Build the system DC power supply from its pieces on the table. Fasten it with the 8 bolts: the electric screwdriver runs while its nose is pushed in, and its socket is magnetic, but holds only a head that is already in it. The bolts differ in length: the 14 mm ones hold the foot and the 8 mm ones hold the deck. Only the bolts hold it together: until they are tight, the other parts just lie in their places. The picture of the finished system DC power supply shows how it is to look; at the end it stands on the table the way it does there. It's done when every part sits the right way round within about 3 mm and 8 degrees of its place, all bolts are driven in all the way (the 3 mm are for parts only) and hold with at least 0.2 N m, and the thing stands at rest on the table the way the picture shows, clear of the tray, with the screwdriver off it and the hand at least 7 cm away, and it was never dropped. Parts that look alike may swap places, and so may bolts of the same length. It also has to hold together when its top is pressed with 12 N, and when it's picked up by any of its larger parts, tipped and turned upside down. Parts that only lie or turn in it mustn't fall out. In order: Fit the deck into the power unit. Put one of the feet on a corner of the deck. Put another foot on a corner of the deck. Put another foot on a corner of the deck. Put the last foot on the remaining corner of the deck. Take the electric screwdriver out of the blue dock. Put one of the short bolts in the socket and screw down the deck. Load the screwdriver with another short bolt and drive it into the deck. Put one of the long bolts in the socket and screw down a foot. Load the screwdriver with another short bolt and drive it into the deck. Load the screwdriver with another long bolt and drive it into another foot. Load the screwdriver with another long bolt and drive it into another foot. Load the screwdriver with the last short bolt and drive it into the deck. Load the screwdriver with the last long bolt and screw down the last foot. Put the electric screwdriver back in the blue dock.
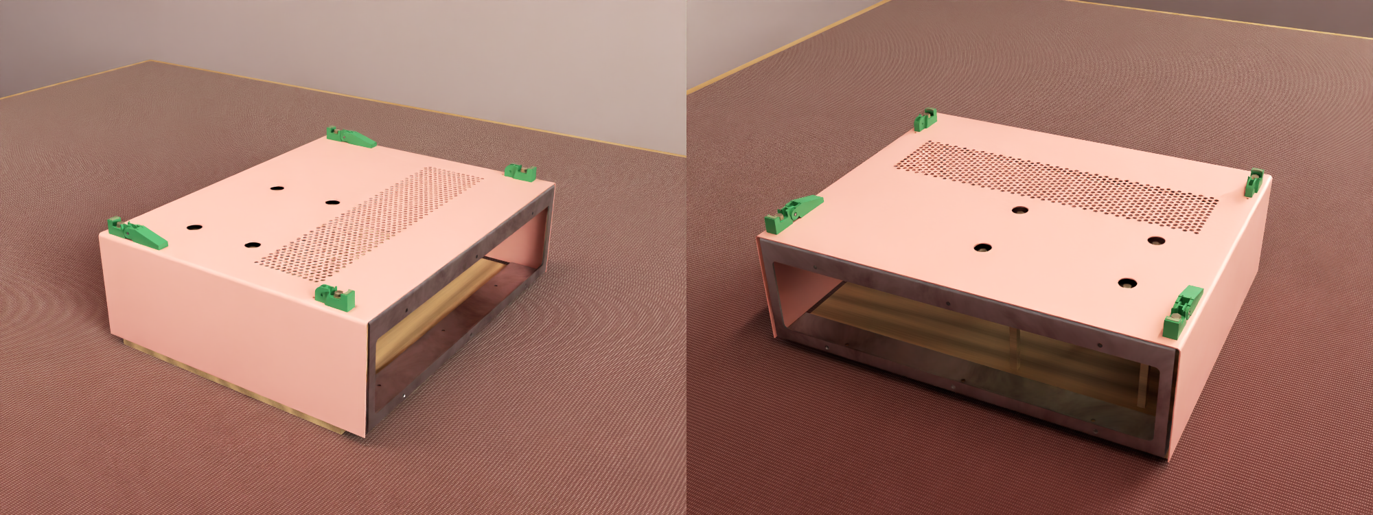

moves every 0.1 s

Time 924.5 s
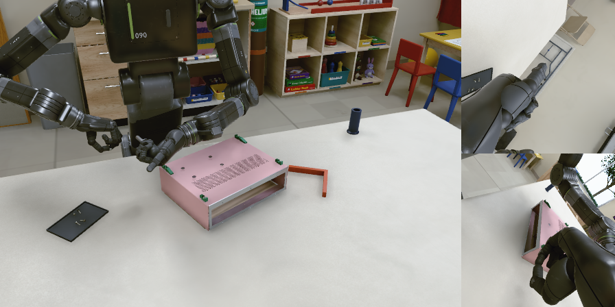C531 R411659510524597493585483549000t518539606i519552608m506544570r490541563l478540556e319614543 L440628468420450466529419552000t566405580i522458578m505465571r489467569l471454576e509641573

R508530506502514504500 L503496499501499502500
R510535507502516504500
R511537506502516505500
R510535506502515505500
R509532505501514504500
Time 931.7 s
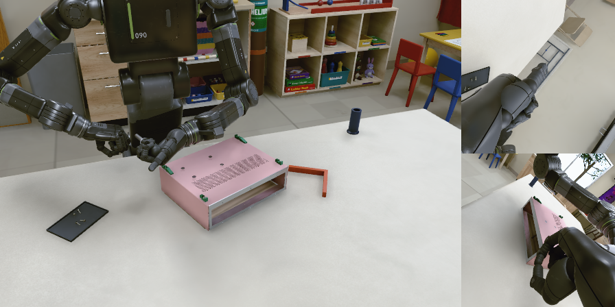C531 R415664516530595506590470532000t517539606i520551608m506544564r490542558l478542552e320618548 L441627468422449465530420552000t566405580i522458578m505465571r489467569l471454576e509641573

R500463502506487489500m500501498r500501498
R505470501506487490500l500500499
R511476500505488490500r500501499
R518486499505490491500
R521494499504491492500
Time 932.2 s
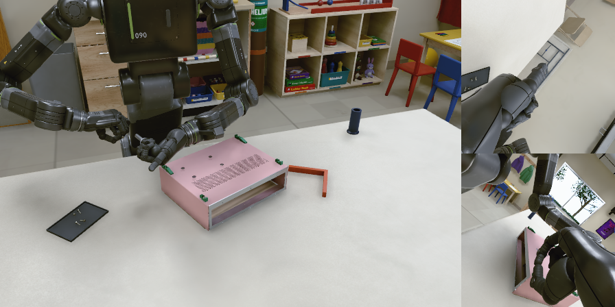C531 R420652517543588522575452546000t517539606i520551608m506545563r490543556l478542551e325621542 L441627468422449465530420552000t566405580i522458578m505465571r489467569l471454576e509641573

R522499499503493494500
R519500499502494495500
R511500499
R504499500501499499500
hold
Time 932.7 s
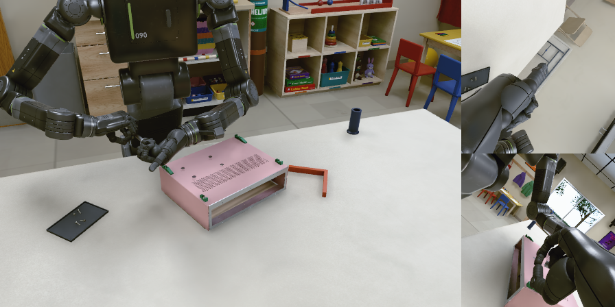C531 R427652516547584528568446549000t517539606i520551608m506545563r490543556l478542551e333627539 L441627468422449465530420552000t566405580i522458578m505465571r489467569l471454576e509641573

hold
hold
hold
Rt502505497
hold
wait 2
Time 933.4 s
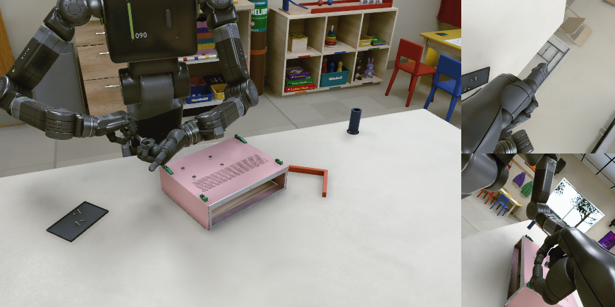C531 R427652516547584528568446549000t518539606i520551608m506545563r490543556l478542551e333627539 L441627468422449465530420552000t566405580i522458578m505465571r489467569l471454576e509641573

hold
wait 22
R501499502
R503498503
R505498504
R506497505
